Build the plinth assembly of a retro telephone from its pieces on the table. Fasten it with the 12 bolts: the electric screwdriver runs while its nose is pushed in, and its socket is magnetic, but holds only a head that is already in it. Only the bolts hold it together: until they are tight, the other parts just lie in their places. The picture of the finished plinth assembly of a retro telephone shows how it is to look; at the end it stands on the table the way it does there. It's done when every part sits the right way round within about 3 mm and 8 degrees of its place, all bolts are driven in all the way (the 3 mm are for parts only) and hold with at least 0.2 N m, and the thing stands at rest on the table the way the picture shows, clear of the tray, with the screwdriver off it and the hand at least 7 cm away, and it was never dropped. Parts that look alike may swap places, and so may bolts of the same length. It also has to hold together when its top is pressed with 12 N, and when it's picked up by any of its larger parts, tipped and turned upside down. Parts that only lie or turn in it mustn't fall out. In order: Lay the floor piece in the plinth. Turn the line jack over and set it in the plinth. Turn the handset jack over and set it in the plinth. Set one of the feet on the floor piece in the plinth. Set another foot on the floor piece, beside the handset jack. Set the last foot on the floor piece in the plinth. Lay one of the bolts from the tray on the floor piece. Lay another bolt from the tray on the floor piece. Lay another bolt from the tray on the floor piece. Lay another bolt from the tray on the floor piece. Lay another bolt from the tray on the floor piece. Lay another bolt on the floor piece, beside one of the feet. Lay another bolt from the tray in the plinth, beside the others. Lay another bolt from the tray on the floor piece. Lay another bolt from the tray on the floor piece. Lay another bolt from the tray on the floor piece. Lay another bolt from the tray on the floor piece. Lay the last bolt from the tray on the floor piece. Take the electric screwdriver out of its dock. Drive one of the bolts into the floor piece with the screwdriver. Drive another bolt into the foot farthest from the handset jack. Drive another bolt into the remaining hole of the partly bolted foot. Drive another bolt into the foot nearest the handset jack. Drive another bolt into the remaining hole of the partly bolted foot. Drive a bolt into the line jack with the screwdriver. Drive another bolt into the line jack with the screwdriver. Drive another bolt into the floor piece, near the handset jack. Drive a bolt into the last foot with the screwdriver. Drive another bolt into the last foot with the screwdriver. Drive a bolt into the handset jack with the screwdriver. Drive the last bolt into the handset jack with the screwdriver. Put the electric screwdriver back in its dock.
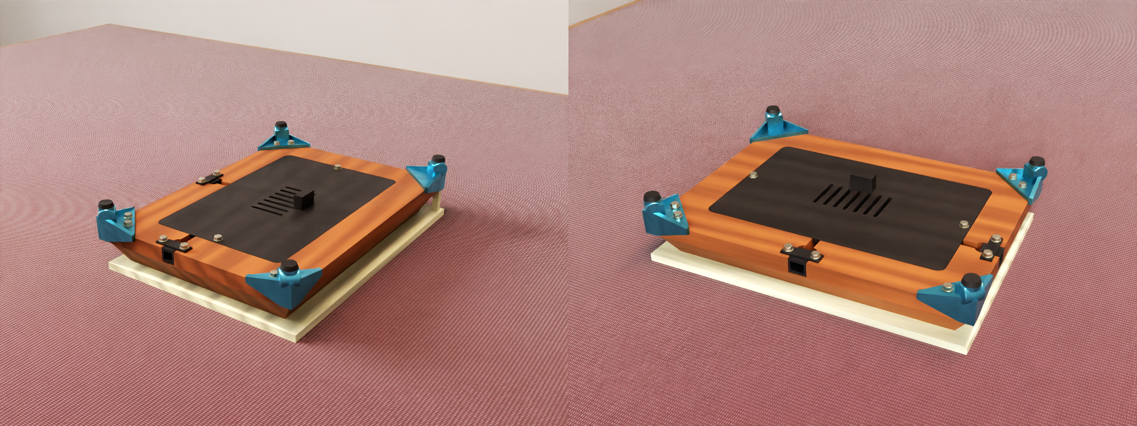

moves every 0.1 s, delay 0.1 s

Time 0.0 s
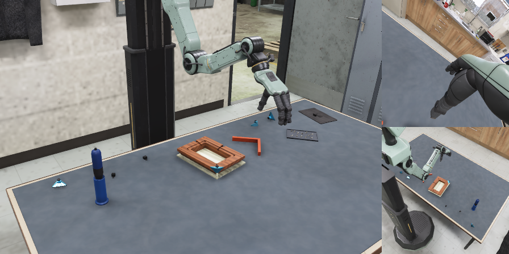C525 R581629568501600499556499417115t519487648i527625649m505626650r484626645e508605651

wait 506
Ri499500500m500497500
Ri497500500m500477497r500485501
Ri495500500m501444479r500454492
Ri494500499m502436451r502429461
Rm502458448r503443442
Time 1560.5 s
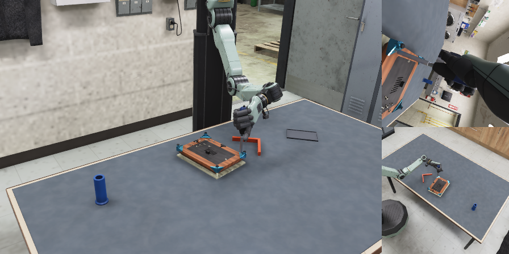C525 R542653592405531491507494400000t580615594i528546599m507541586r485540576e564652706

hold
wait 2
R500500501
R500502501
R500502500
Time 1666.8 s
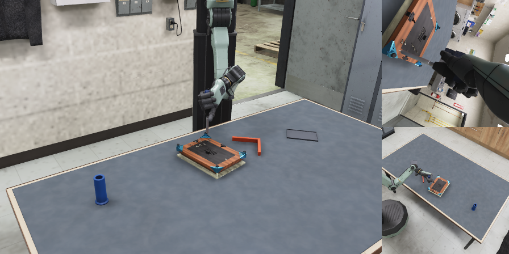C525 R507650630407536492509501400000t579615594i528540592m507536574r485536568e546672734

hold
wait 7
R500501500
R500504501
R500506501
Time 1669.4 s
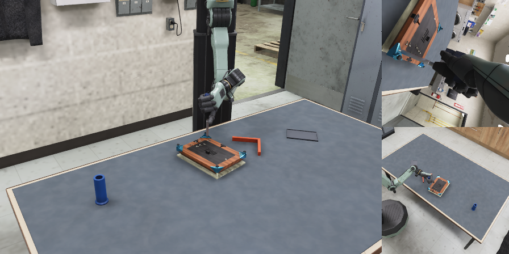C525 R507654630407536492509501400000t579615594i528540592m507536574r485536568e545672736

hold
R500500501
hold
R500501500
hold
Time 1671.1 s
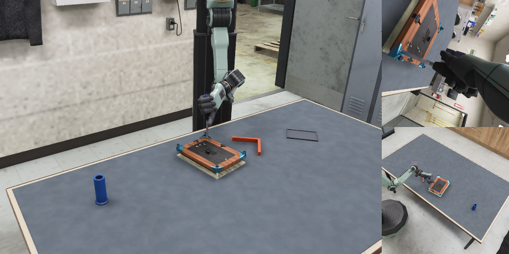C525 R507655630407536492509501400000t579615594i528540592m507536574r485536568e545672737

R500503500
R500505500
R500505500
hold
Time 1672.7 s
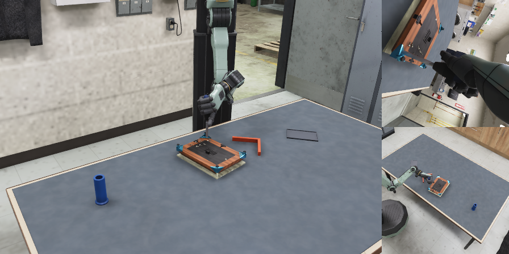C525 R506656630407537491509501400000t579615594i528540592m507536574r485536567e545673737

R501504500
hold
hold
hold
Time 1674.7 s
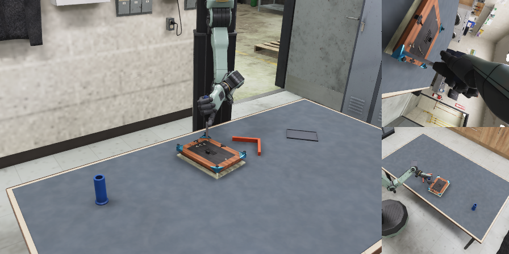C525 R506657630407537491509500400000t579615594i528540592m507536574r485536567e545673738

hold
hold
hold
hold
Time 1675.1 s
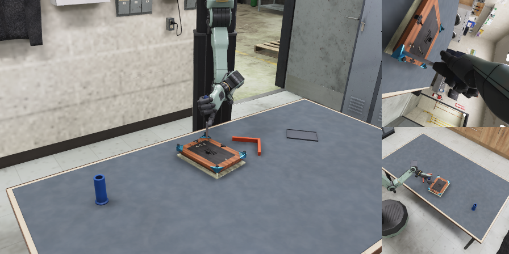C525 R506657630407537491509501400000t579615594i528540592m507536574r485536567e545673738

hold
hold
hold
hold
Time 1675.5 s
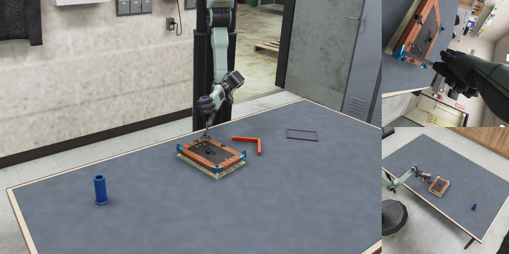C525 R506657630407537491509501400000t579615594i528540592m507536574r485536567e545673738

R501502500
R501500500
R501499500
R501498500
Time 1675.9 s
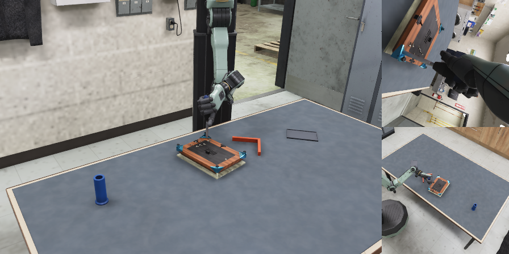C525 R507656630407537491509501400000t579615594i528540592m507536574r485536567e545673738

R498500498502500498500
R494502495504500495500
R491503493506499492500
R489504492507499490500
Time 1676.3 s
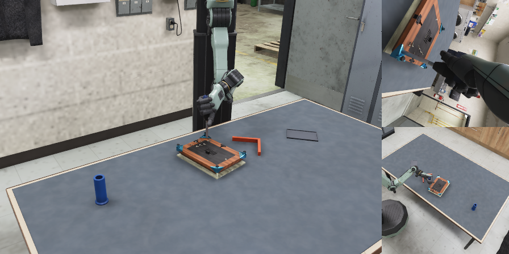C525 R505656629408540493509503400000t579615594i528540592m507536574r485536567e545672735

R488505491507500489500
R488505492507500489500
R488506492507500489500
R489507492507500489500
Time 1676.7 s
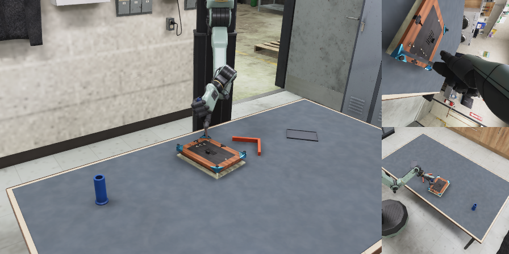C525 R501659626415553497511512401000t579615594i528540592m507536574r485536567e542668727

R490507493506500490500
R492506494505500492500
R494500496503500495500
R495493499500501497500
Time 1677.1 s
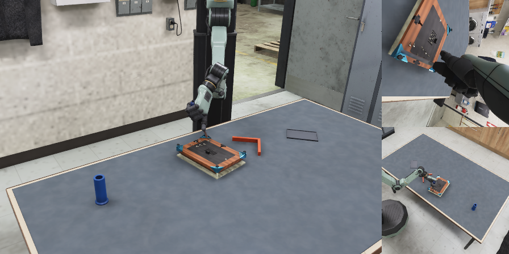C525 R497663623424565503513520403000t579615594i528540592m507536574r485536567e537664719

R495493503497503497500
R493496508494506495500
R491500513492509493500
R490503516491511491500
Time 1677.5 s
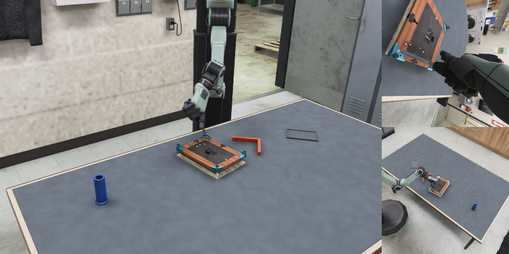C525 R495661624427569504510516402000t579615594i528540592m507536574r485536567e536664718

R491505517491512491500
R491505517491513491500
R493507517490512491500
R494508517490512491500
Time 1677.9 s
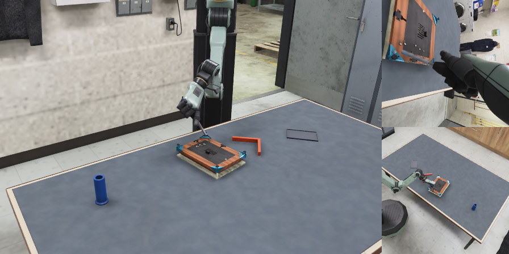C525 R491664631438578506493502400000t579615594i528540592m507536574r485536567e534667725

R495509517491512491500
R497511516491512491500
R498513515490512491500
R499513515490512491500
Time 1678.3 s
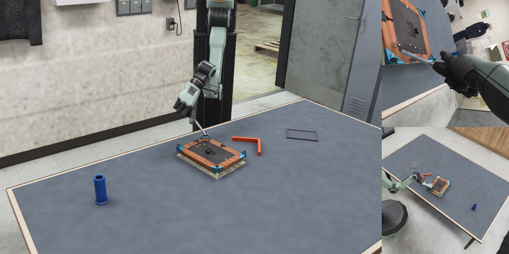C525 R489669638450587504474489404000t579615594i528540592m507536574r485536567e533671733

R501514514491512491500
R502515513491512492500
R502514511493510493500
R502511508495507495500
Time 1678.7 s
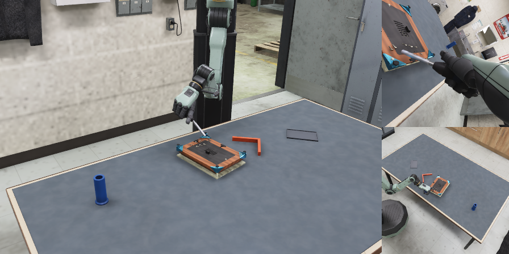C525 R490675644462593498455480413000t579615594i528540592m507536574r485536567e535674743

R501506504497504497500
hold
hold
hold
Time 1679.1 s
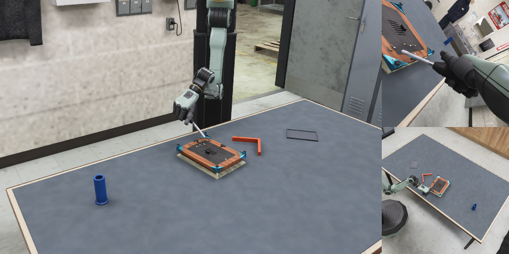C525 R490679646467594496448478417000t579615594i528540592m507536574r485536567e536675747

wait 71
R502501499
R505504498
R506506497
R506505496
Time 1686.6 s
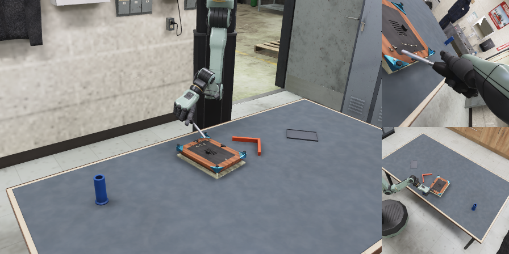C525 R491680645467594496448478417000t579615594i528540592m507536574r485536567e536675747

R506503496
R505501496
R504499496
R505499496
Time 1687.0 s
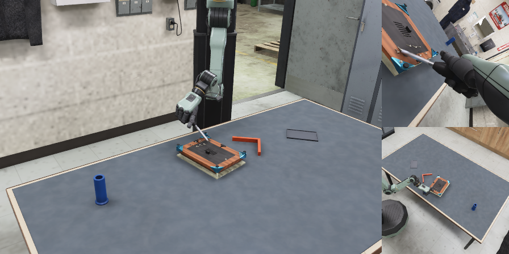C525 R494682644467594496448478417000t579615594i528540592m507536574r485536567e536675747

R507500495
R508499493
R509499492
R509499492
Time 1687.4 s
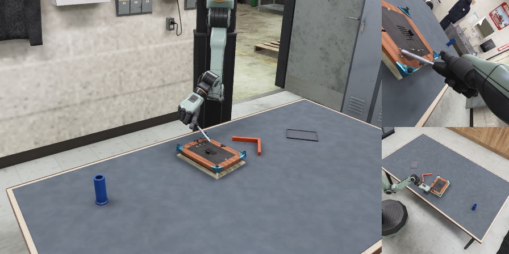C525 R496682641467594496448478417000t579615594i528540592m507536574r485536567e537675745

R509499492
R509500492
R508500494500499500500
hold
